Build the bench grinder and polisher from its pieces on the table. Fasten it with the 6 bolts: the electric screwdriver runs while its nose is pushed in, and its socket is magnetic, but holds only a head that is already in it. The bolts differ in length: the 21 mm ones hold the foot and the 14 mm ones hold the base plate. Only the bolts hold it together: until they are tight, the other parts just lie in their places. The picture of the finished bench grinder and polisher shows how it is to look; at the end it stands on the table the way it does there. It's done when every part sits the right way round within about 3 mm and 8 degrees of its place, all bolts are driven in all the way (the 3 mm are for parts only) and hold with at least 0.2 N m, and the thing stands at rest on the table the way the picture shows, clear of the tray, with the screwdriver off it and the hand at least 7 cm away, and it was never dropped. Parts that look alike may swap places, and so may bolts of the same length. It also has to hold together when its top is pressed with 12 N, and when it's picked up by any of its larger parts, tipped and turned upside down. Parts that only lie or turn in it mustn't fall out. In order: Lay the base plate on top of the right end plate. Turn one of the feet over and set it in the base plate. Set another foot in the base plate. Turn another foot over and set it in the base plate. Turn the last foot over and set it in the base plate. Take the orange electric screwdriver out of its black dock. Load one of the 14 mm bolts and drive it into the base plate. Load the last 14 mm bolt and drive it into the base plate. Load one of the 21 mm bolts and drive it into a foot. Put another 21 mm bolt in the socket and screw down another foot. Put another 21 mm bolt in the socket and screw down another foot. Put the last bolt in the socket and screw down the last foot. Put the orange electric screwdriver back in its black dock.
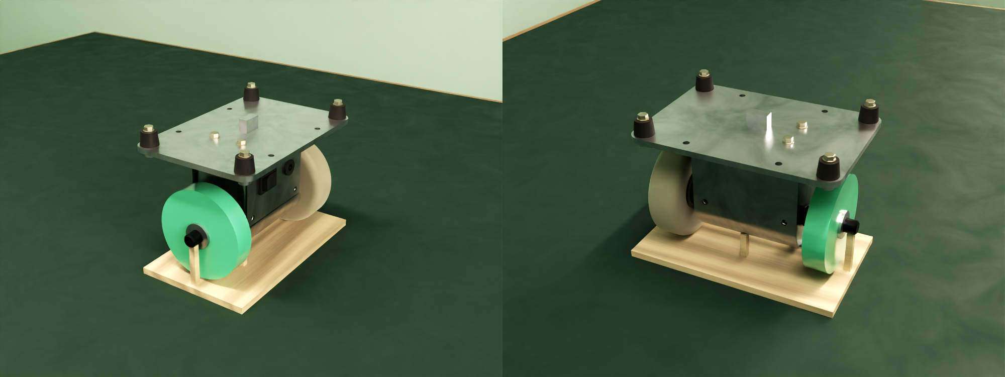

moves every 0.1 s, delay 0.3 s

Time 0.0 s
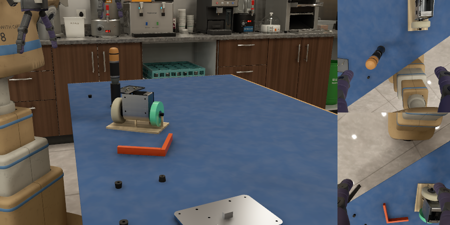C516 R405525516499600500534500594126t500426646i500574647e361452486 L449503584499600500466499406126t500575646i500426647e399443623

R499499501 L499499501
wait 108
L498500502
Le505497502
R499500501 L499500501e508493503
Le510490504
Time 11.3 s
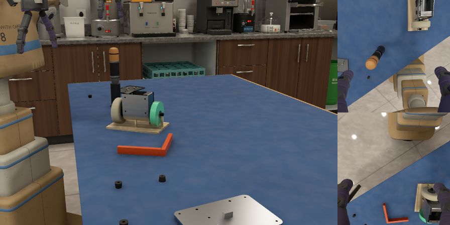C516 R405525516499600500534500594126t500426646i500574647e361452486 L449503584499600500466499406126t500575646i500426647e399443622

Le510490505
Re505493496 Le511488506
Re506492496 Le512488507
Re506491496 Le513487507
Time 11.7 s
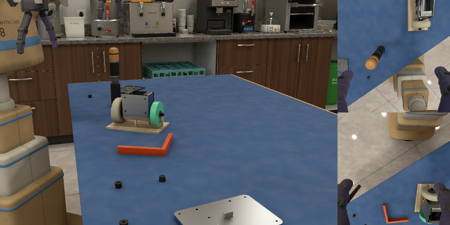C516 R405525516499600500534500594126t500426646i500574647e362450485 L449503584499600500466499406126t500575646i500426647e401440624

Re506491496 Le513487506
Re506491497 Le512488505
Re506492497 Le511489504
R499498501e506492498 Le511489504
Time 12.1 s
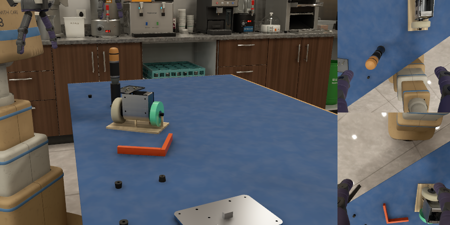C516 R405525516498600500534500594126t500426646i500574647e364446483 L449503584499600500466499406126t500575646i500426647e405433628

Le510491503
L498498502e508492501
R498498501
Le504496500
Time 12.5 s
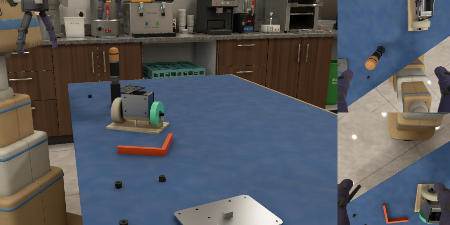C516 R405525516498600500534500594126t500426646i500574647e366442481 L449503584499600500466499406126t500575646i500426647e410428630

hold
hold
hold
hold
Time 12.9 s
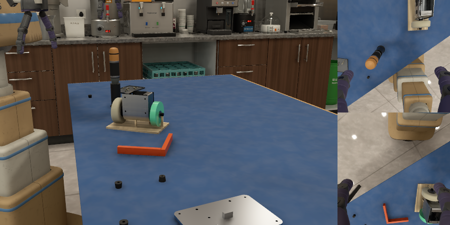C516 R404525516499600500534500594126t500426646i500574647e367440481 L449503584499600499466499406126t500575646i500426647e412425631

hold
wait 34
B500499501
B502496503
B506490506
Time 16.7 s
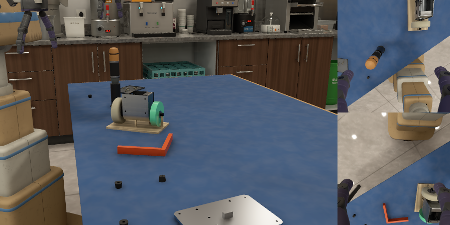C516 R404525516499600500534500594126t500426646i500574647e367440481 L449503584499600499466499406126t500575646i500426647e412424631

B509483510
B512477514
B516471517
L498498499 B519465521
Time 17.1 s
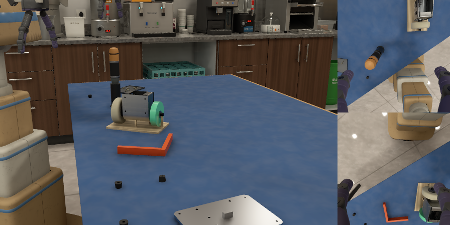C516 R405524515499600500533500594126t500426646i500574647e368440479 L449503583499600499467499406126t500575646i500426647e412424630

B521460524
B524455527
B527451530
B529448532
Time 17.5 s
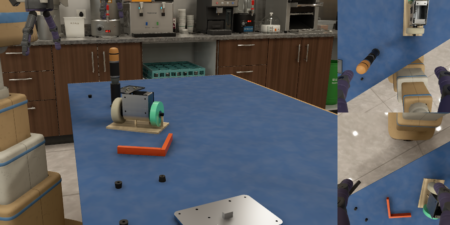C516 R412525503499600500527500596126t500426646i500574647e376440467 L452503574499600499473499404126t500575646i500426647e412424620

B531444533
B534440536
B535439537
B536436539
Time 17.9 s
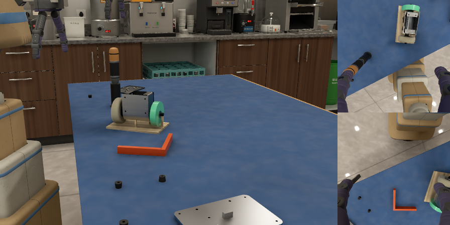C516 R424525487499600500518500598126t500426646i500574647e390440449 L457503561499600499481499402126t500575646i500426647e413424604

B535437538
B537435540
B536436539
B535438538
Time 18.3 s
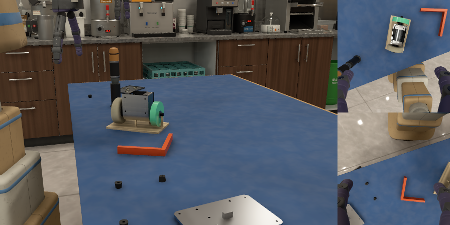C516 R441525467498600500507500600126t500426646i500574647e411440427 L465503545499600499492499400126t500575646i500426647e417424584

B535438537
B533441536
B532441536
B530445533
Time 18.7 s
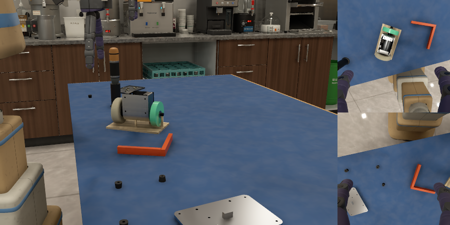C516 R460525450498600500496500600126t500426646i500574647e436440406 L476503529499600499504499400126t500575646i500426647e423424562

B529449531
B526453528
B523458525
B520463522
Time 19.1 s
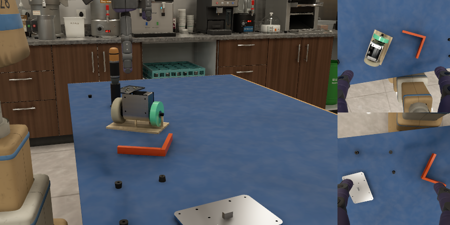C516 R479525436499600500486500599126t500426646i500574647e459440390 L486503517499600499514499401126t500575646i500426647e430424544

B517469519
B514475516
B511480512
B507486508
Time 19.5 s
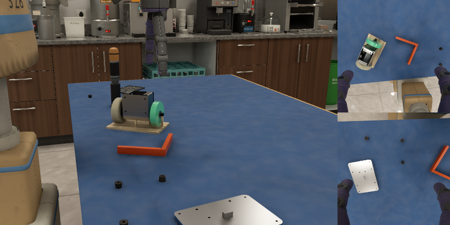C516 R493525428499600500478500598126t500426646i500574647e478440379 L494503509499600499521499402126t500575646i500426647e437424532

B503493504
hold
hold
hold
